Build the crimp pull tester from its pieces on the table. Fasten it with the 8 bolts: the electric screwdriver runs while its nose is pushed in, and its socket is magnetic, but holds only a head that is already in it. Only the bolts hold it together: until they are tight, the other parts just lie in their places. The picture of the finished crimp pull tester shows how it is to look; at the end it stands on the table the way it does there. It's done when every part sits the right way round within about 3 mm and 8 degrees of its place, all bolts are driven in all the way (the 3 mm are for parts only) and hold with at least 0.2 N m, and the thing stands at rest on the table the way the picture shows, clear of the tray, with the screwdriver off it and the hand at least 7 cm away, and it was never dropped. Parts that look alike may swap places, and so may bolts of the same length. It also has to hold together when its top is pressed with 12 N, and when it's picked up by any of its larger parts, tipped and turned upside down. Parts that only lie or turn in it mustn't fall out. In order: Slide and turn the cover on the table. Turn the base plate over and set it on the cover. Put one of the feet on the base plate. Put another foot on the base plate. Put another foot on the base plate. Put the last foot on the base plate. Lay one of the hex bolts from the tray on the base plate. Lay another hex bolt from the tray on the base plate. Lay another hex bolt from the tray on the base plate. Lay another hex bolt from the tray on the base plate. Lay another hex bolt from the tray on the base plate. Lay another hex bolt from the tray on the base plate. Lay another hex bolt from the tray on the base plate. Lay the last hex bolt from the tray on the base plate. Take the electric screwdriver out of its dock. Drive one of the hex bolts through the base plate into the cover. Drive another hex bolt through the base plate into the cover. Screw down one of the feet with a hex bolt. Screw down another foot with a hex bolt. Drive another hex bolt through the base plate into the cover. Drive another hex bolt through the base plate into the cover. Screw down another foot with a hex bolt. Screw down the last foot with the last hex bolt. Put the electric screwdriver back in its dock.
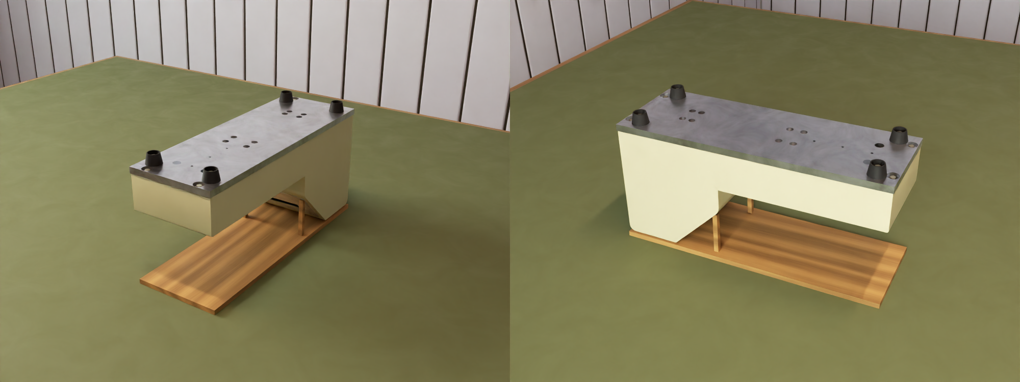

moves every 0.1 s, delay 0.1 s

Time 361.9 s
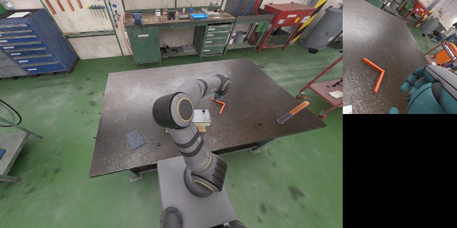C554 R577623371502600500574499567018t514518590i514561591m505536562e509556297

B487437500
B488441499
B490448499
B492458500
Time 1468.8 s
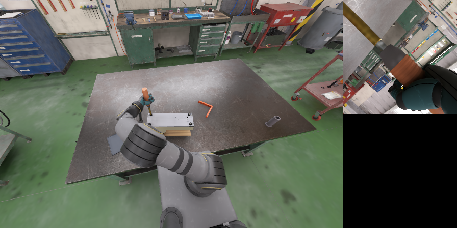C554 R476623365591506542458503591000t530555585i516530559m504529558e482571272

hold
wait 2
Ri502508487
Rt498504498
hold
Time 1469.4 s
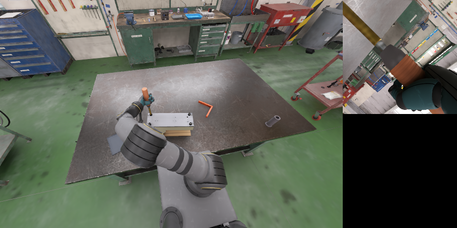C554 R476623365591506542458503591000t530555586i517530559m505529558e482571272

hold
R501502501
hold
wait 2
Rt499504497
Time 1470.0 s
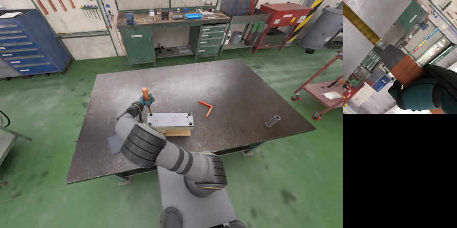C554 R476623365591506542458503591000t530555586i517530559m505529558e482571272

hold
R500502500
hold
hold
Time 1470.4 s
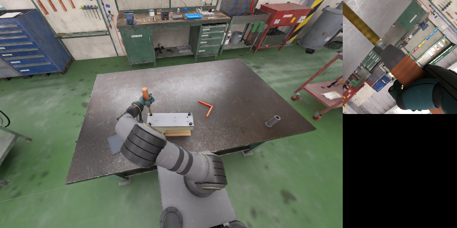C554 R476623365591506542458503591000t530555585i517530559m505529558e482571272

R501502501
hold
hold
R501502501
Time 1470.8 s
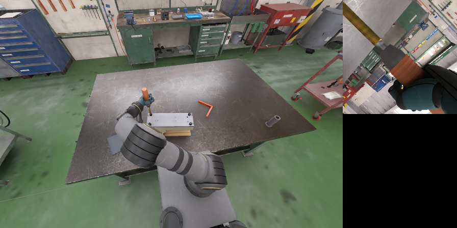C554 R476623365591506542458503591000t530555585i517530559m505529558e482571272

hold
hold
hold
hold
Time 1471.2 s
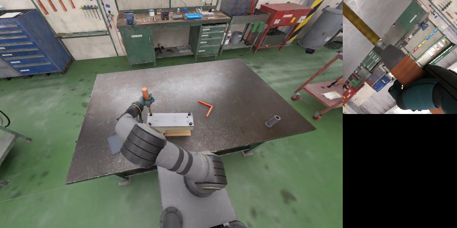C554 R476623365591506542458503591000t530555585i517530559m505529558e482571272

Rm501510488
R501502501
hold
hold
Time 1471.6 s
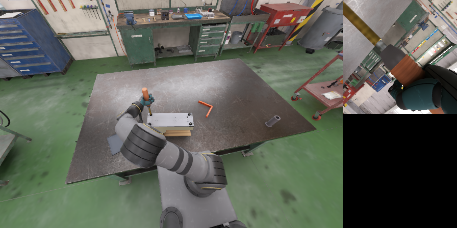C554 R476623365591506542458503591000t530555585i517530559m505529558e482571272

Rt498504498
hold
R500502501m500510488
hold
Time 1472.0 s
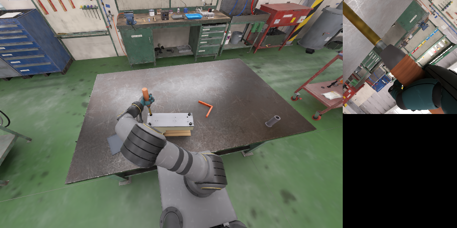C554 R476624365591506542458503591000t530555586i517530559m505529558e482571272

hold
hold
hold
hold
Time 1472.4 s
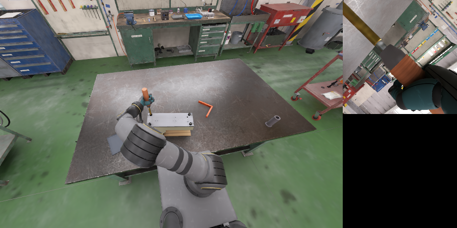C554 R476624365591506542458504591000t530555586i517530559m505529558e482571272

R501502501t499504498
Rm500510488
hold
hold
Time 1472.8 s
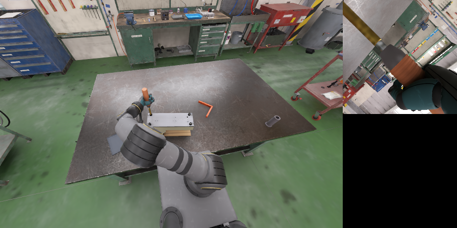C554 R476624365591506542458503591000t530555586i517530559m505529558e482571272

hold
hold
Ri501508487
hold
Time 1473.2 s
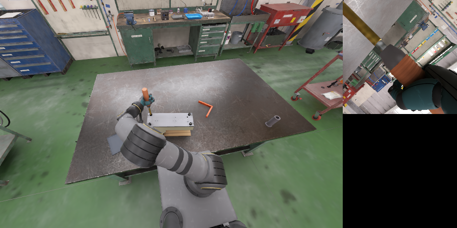C554 R476624365591506542458503591000t530555586i517530559m505529558e482571272

hold
R501502500t498504497
hold
hold
